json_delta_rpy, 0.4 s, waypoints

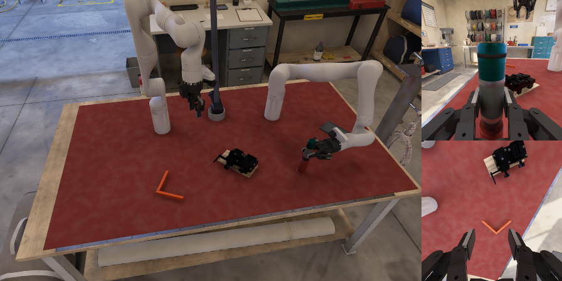R 390 -169 386, 1 1 -100, 94 34 2, 52. L 493 341 142, 18 -98 1, -98 -18 0, 33. Camera 1264 -256 1093, -69 12 -71, 17 98 0

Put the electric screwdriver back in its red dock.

{"right": {"position": {"x": 0.1, "y": 0.0, "z": -0.3}, "rotation": {"roll": 0.1, "pitch": 0.0, "yaw": 0.0}}, "left": {"position": {"x": -0.8, "y": 0.5, "z": -2.7}, "rotation": {"roll": 0.1, "pitch": 0.1, "yaw": 0.0}, "grip": 0.00}}
